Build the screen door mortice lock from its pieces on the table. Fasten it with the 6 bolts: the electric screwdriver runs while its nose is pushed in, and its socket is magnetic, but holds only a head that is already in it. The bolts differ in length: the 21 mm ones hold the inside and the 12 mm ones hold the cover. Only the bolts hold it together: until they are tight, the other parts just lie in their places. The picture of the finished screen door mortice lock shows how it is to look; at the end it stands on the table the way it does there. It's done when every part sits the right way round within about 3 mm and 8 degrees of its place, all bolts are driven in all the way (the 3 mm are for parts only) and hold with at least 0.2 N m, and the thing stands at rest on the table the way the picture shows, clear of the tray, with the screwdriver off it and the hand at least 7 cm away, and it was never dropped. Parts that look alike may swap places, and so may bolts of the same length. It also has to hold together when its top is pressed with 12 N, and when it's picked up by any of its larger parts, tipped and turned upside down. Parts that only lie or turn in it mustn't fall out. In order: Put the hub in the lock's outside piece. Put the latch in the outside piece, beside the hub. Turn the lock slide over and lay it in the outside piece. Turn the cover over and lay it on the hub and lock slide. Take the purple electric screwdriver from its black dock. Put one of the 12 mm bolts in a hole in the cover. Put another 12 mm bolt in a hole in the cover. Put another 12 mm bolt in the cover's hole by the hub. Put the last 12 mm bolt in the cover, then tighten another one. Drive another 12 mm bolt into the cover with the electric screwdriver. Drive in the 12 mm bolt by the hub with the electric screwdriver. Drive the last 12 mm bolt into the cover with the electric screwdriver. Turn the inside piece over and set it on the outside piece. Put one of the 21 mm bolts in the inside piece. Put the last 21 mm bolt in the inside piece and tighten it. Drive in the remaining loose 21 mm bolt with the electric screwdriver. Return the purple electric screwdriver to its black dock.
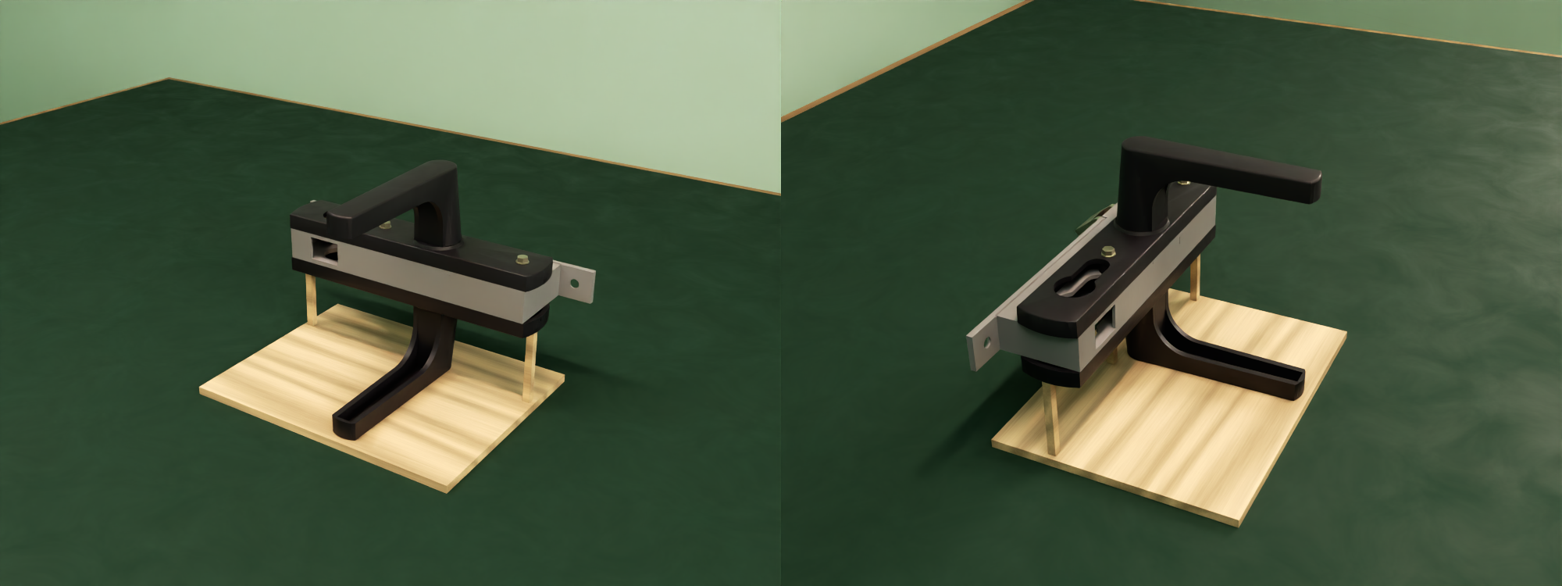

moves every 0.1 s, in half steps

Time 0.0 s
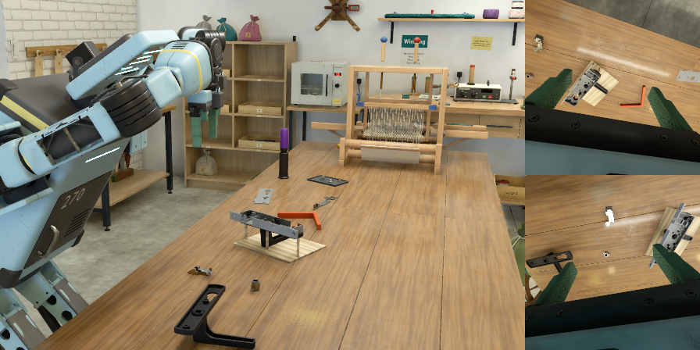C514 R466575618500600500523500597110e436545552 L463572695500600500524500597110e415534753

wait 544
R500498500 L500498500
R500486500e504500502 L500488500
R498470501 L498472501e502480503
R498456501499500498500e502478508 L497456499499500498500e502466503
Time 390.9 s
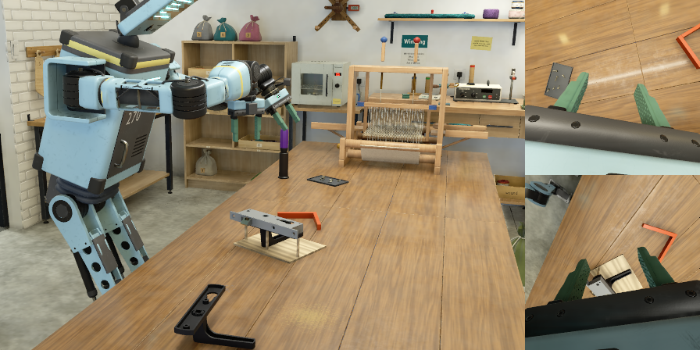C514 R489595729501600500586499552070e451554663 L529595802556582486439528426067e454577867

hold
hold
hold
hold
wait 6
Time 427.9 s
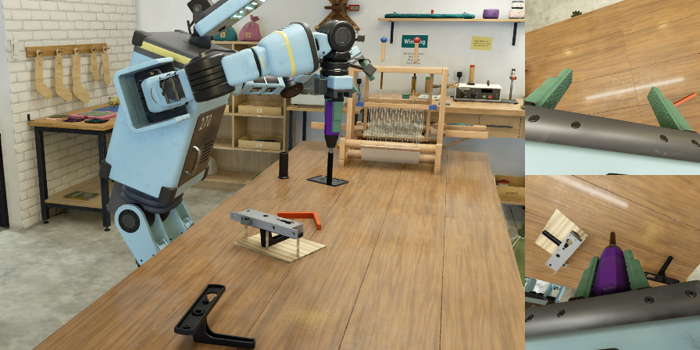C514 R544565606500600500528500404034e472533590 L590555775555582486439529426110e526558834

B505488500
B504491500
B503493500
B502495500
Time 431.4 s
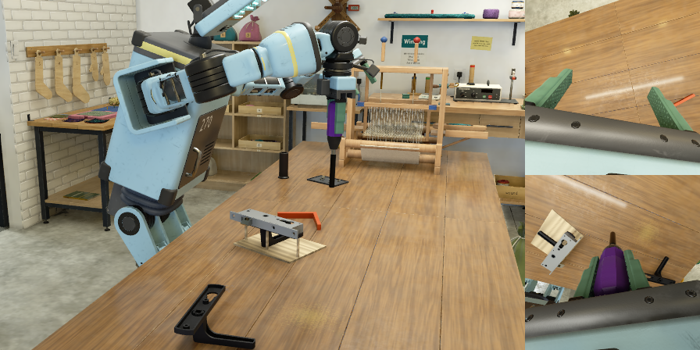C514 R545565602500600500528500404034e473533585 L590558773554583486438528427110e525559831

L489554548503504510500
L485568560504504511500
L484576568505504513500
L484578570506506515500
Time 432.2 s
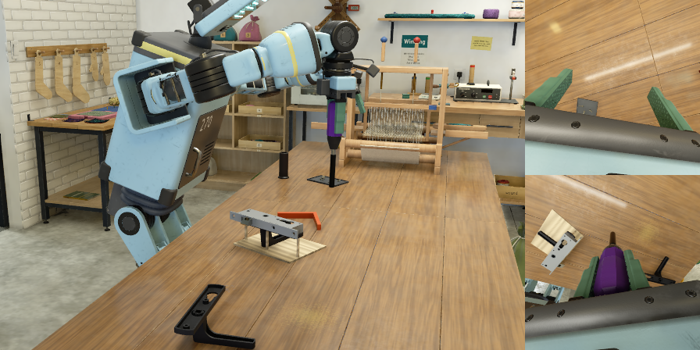C514 R545565602500600500528500404034e473533585 L584589800536593490428522434110e504561848

L484578570505506513500
L483578569505506513500
L484580570506504515500
L483580573506504515500
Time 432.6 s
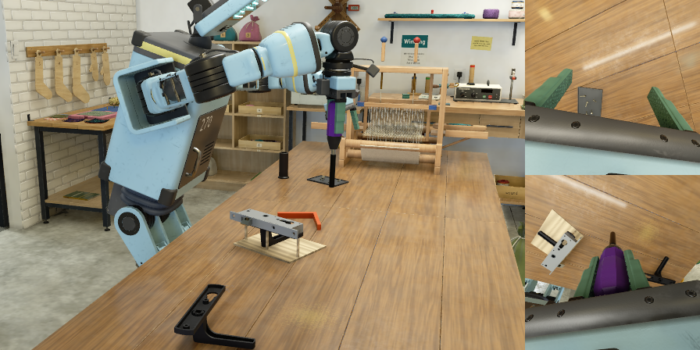C514 R545565602500600500528500404034e473533585 L581606815526596493423517438110e497559853

L482578571505506513500
L484578570505506513500
L485580569504506514500
L485580569504506514500
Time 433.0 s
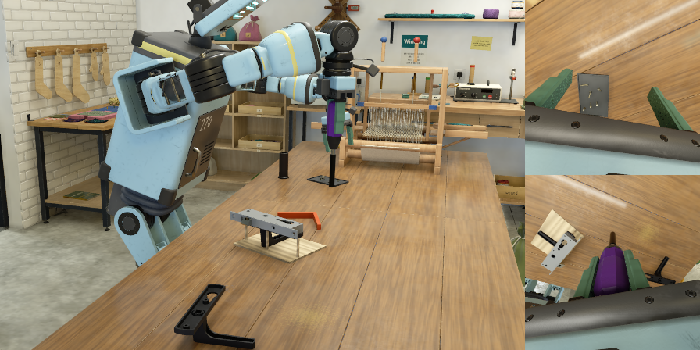C514 R545565602500600500528500404034e473533585 L577623830516599495419510442110e495559854

L485580572505506513500
L485578572505506513500
L485574569505506513500
L488566558505504513500
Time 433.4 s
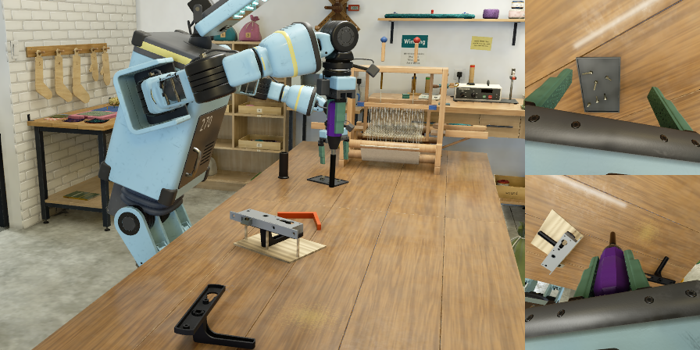C514 R545565602500600500528500404034e473533585 L574640846506600498416504447110e497565852

L490552546503504510500
L492534530501504506500
L495518519502502503500
L499508510
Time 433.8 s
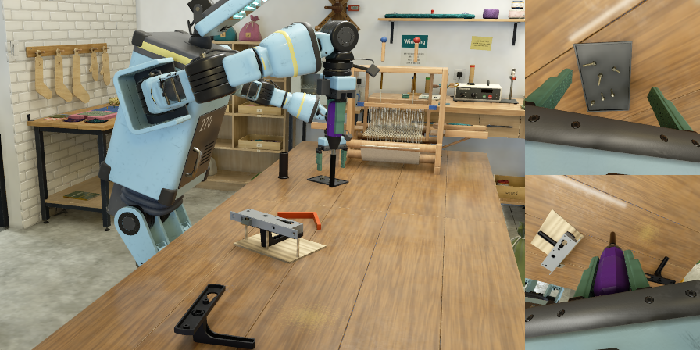C514 R545565602500600500528500404034e473533585 L573648853500600499414500449110e499570850

L500504504
hold
hold
hold
L498500501
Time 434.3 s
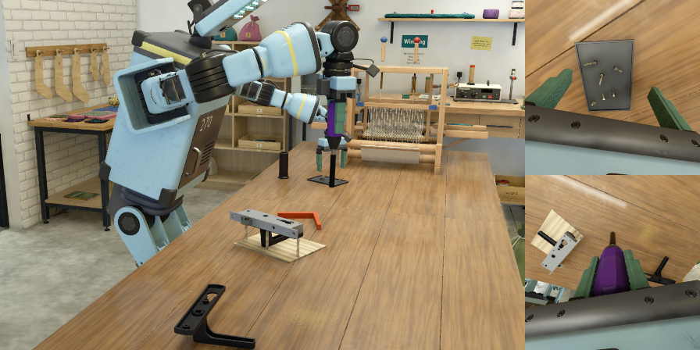C514 R545565602500600500528500404034e473533585 L573649853500600500414500449110e499570849

hold
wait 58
L500500500500500500460
L491494501500496500460
L481484504500490500460
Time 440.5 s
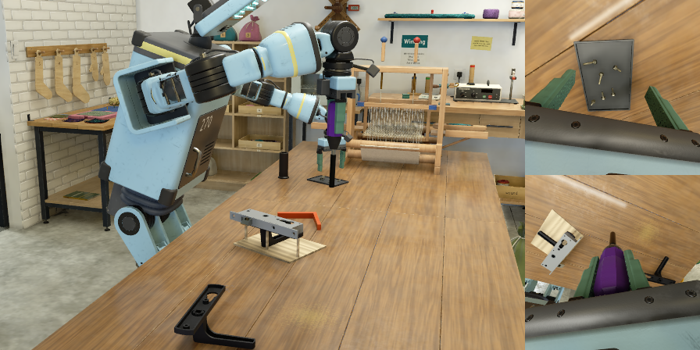C514 R545565602500600500528500404034e473533585 L572648853500600500415500448094e499569850

L467472508500480500460
L455462511500470500462
L451456511500458500500
L450458509498448501500
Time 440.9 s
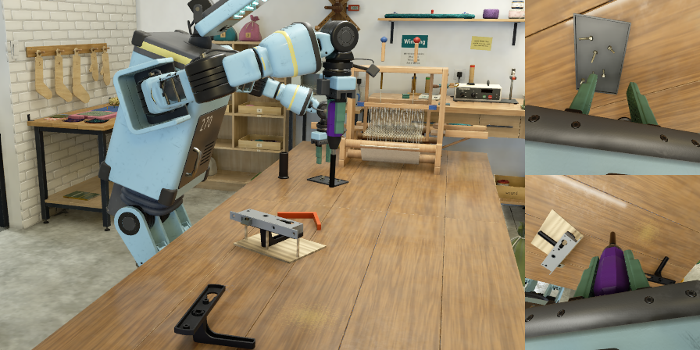C514 R545565602500600500528500404034e473533585 L563641856500600501428500430042e491558855

L464472505498440501500
L482488501498436501500
L507510496498436501500
L528530493500436500500
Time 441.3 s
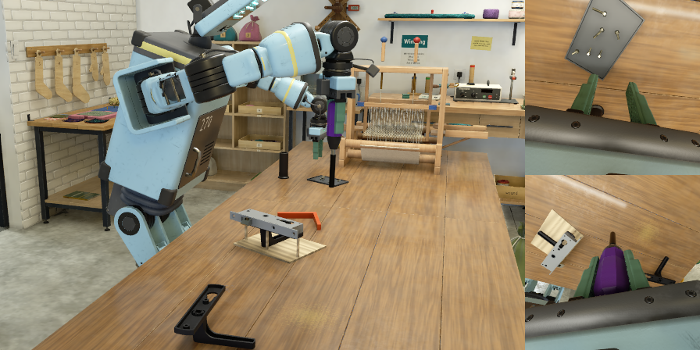C514 R545565602500600500528500404034e473533585 L559638856500600500467500406042e488553857

L546548487500442500500
L555556483500450500500
L554556484500462500500e549568466
L544552488502474499500
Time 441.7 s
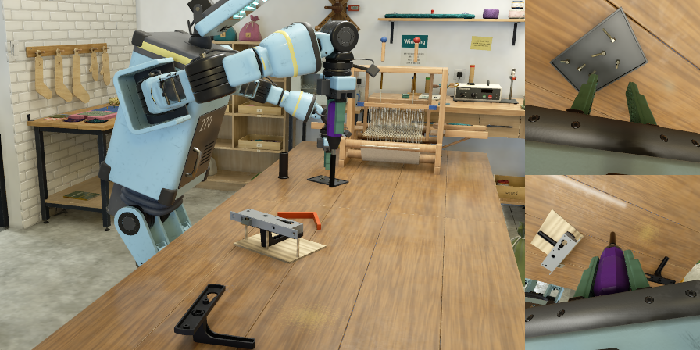C514 R545565602500600500528500404034e473533585 L570649853499600499504499400042e497568851

L529536494502486499500
L512524497500494500500
L504512500
L503508498
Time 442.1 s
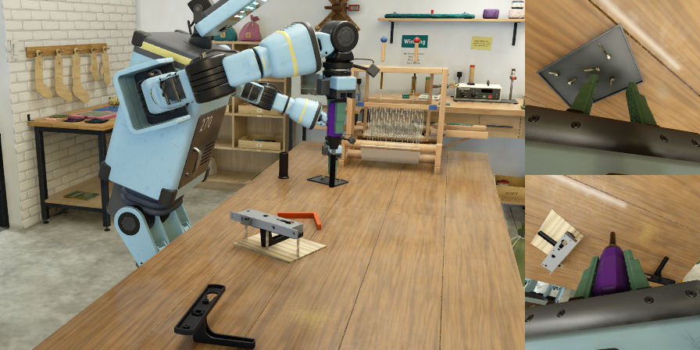C514 R545565602500600500528500404034e473533585 L574655852499600499511499401042e502573847

L502504499502500499500
hold
hold
hold
hold
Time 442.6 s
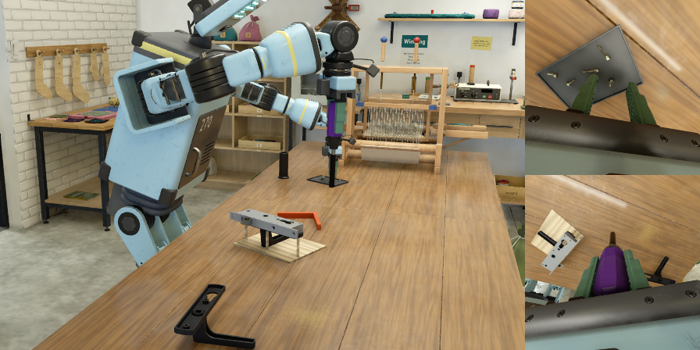C514 R545565602500600500528500404034e473533585 L574655852500600500511500401042e502574847

hold
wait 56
L500502500500500500473
L500508500500498500500
L500512500
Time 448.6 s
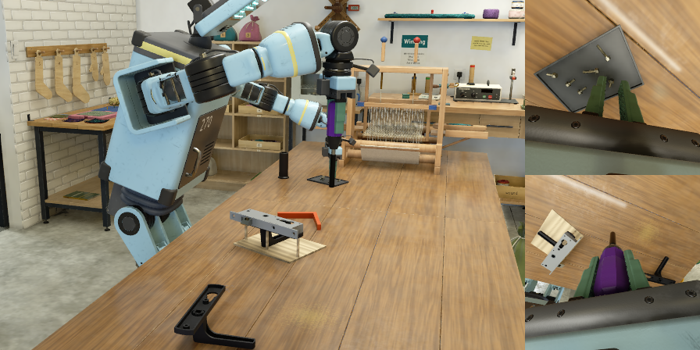C514 R545565602500600500528500404034e473533585 L574656852500600500512500401015e502574847

L498516501500498500500
L499518503
L499520503500498500500
L500518500
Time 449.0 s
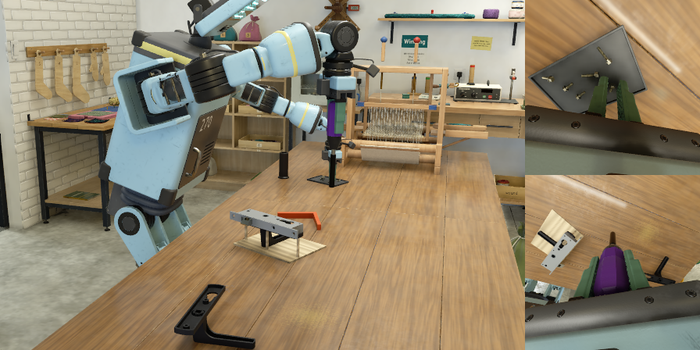C514 R545565602500600500528500404034e473533585 L574660852500600500513500401015e503576846

L500512500
L500506500
hold
hold
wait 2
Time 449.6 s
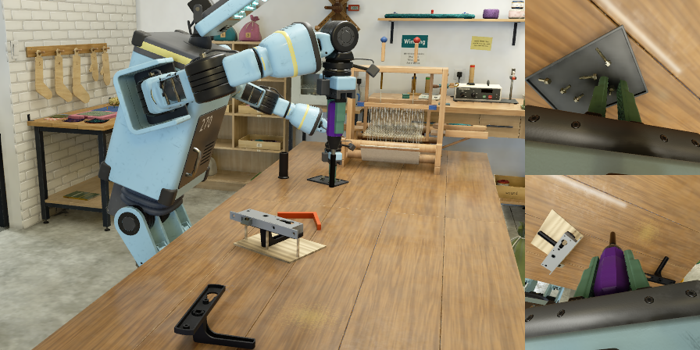C514 R545565602500600500528500404034e473533585 L574662852500600500513500401015e503577845

hold
hold
hold
hold
L500500500500500500485
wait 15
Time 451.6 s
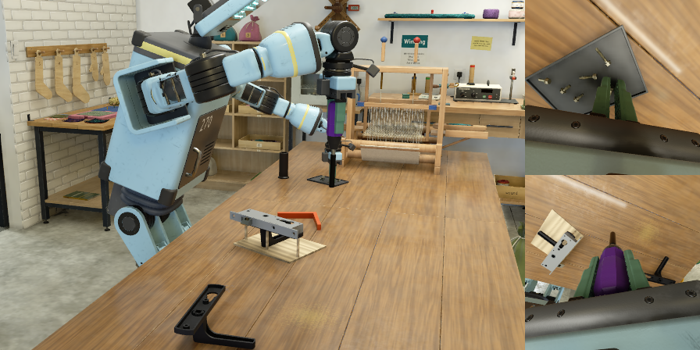C514 R545565602500600500528500404034e473533585 L574662852500600500513500401009e503577845

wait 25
L498498501
L498492501
L501482497
L503468489498502501500
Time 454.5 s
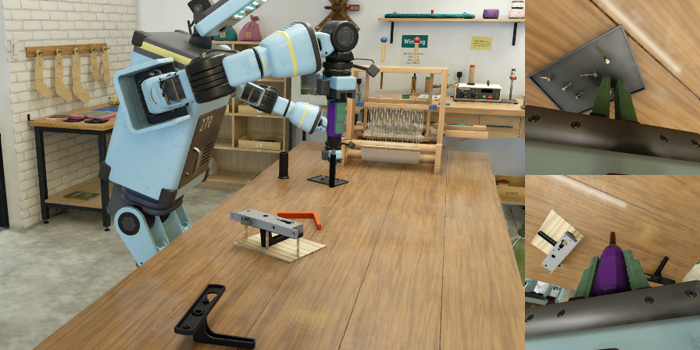C514 R545565602500600500528500404034e473533585 L574659851500600500513500401009e502576846

L505460476495506503500
L507454456492512502500
L509450437490518503500
L506454417487522505500
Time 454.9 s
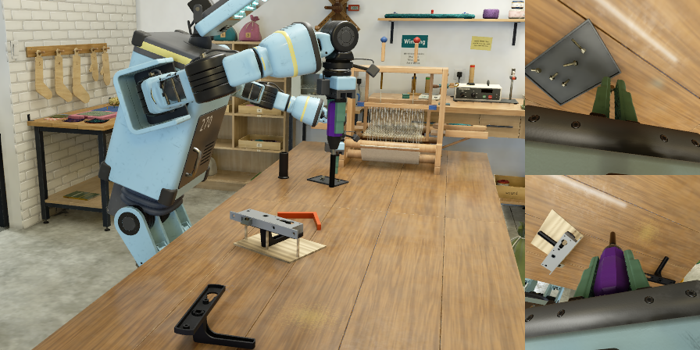C514 R545565602500600500528500404034e473533585 L575649841497600494503494400009e502573847

L504464402482526506500
L503470396481528504500
L499472393481530504500
L495474394480530505500
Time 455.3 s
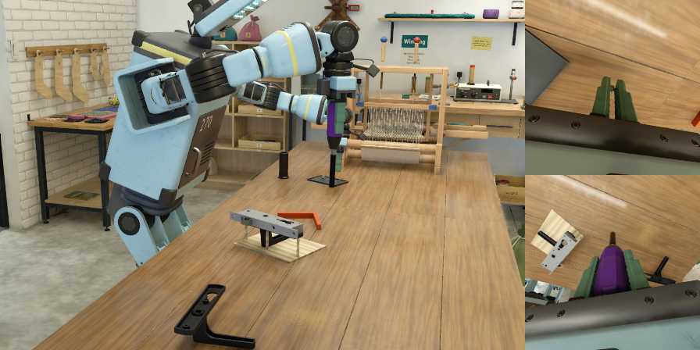C514 R545565602500600500528500404034e473533585 L575642818491598482482481403009e506574845

L492474393479530503500
L491474391478530502500
L488476391479530501500
L488478393478528499500
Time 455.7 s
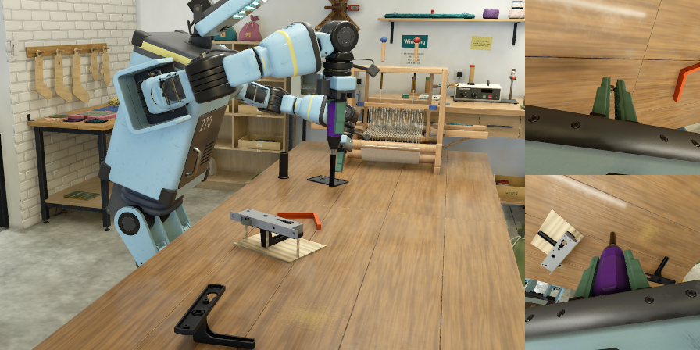C514 R545565602500600500528500404034e473533585 L573637795485594470461467414009e510577840

L488478393477528500500
L486480394476528498500
L483482394477528497500
L480484393476528495500
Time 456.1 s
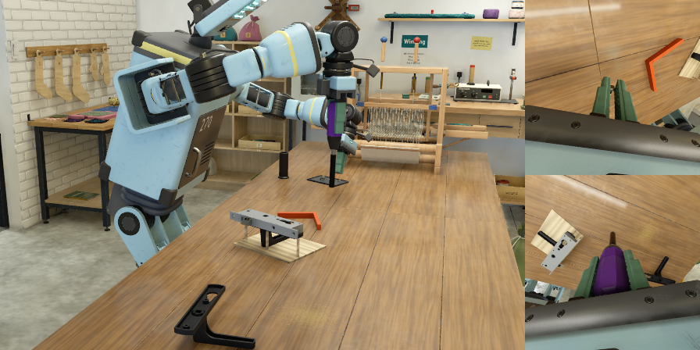C514 R545565602500600500528500404034e473533585 L570632772479588458444454431009e514582834

L478484392474528495500
L478484392474526495500
L478486392475526494500
L478486392474526492500
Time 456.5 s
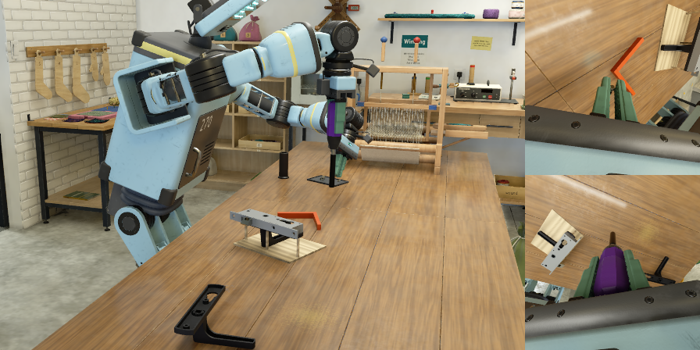C514 R545565602500600500528500404034e473533585 L565629748473581447430446453009e519588826

L474486394473524490500
L472488395473522490500
L470490395473522490500
L468492396472524489500
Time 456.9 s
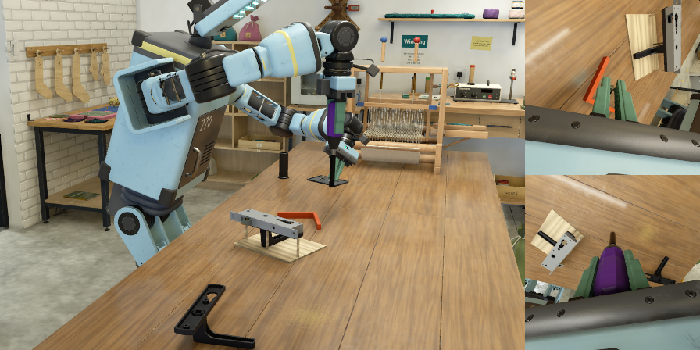C514 R545565602500600500528500404034e473533585 L559627725468571437420444478009e522594816

L466494399472522489500
L465496398470520488500
L465496398471520487500
L463496399471518487500
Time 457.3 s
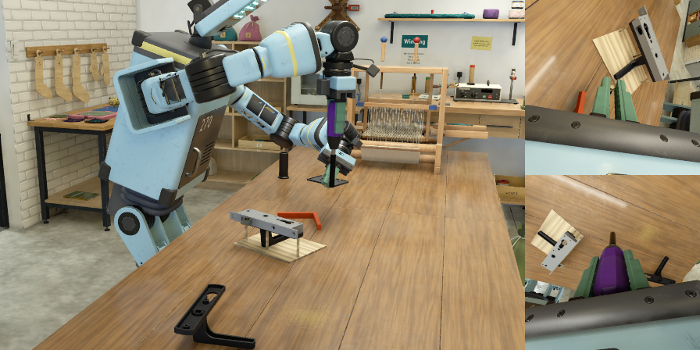C514 R545565602500600500528500404034e473533585 L551626703463560429413450502009e523601804

L463498399470518485500
L460500398470516485500
L458502399470516485500
L457504400469514483500
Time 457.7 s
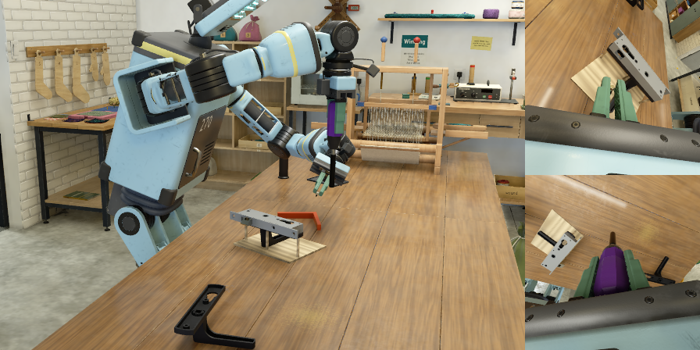C514 R545565602500600500528500404034e473533585 L542626681460547422410463524009e521608789

L456504403471512482500
L453504405471512482500
L451506406471512482500
L447512408469510483500
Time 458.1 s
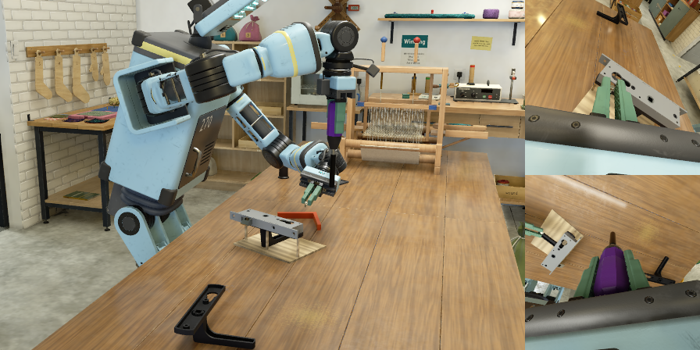C514 R545565602500600500528500404034e473533585 L532627661457534416410481539009e517613774

L449514414472508484500
L451514426476506487500
L461512442481504488500
L472510461488504491500
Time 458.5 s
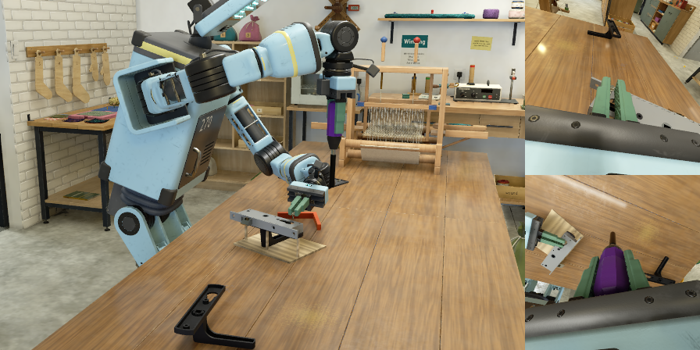C514 R545565602500600500528500404034e473533585 L522630646456524413410497544009e510617762

L481506476492502495500
L490504487
L494504494497500499500
hold
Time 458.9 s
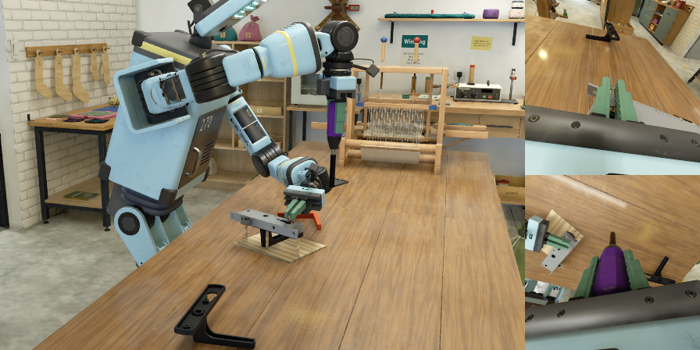C514 R545565602500600500528500404034e473533585 L520631643456522413411500545009e508618759

hold
hold
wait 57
L503502501
L505504501
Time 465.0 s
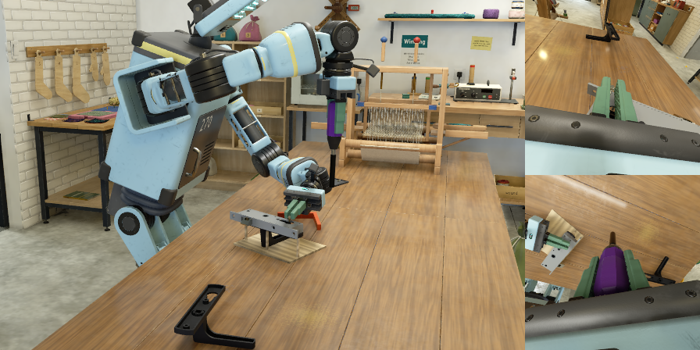C514 R545565602500600500528500404034e473533585 L521631643456522413411500545009e507618759

L507504500
L506504499
L506504499
L507504500
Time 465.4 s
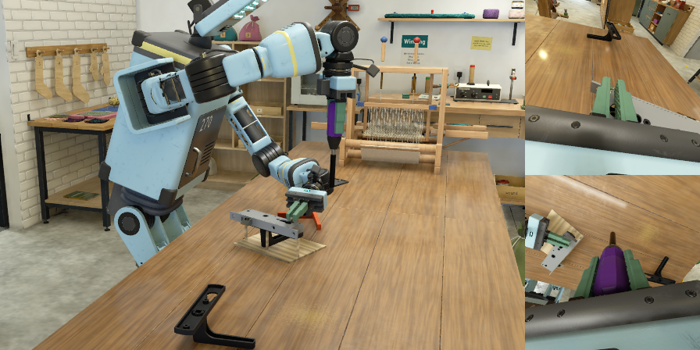C514 R545565602500600500528500404034e473533585 L522632643456522413411500545009e508617758

L507504500
L507504500
L504502500
L502502499
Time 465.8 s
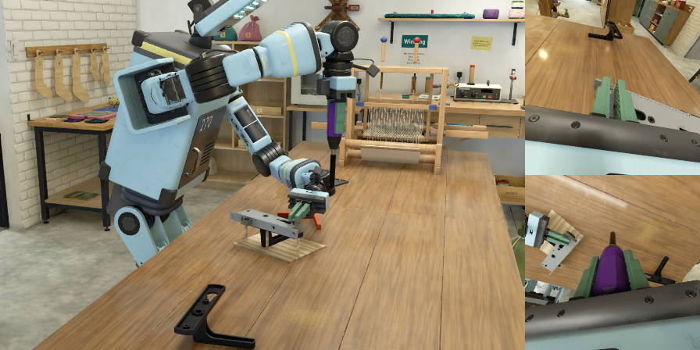C514 R545565602500600500528500404034e473533585 L523633643456522413411500545009e508617757

L500504500
L500506500
L498506501
L498508501
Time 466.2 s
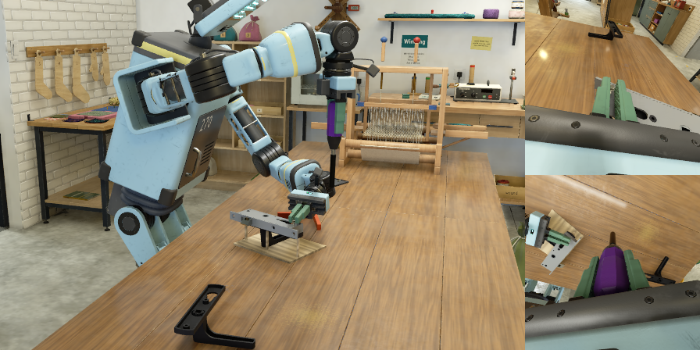C514 R545565602500600500528500404034e473533585 L523634643456522413411500545009e508617757

L500510500
L500510500
L500508500
L500508500
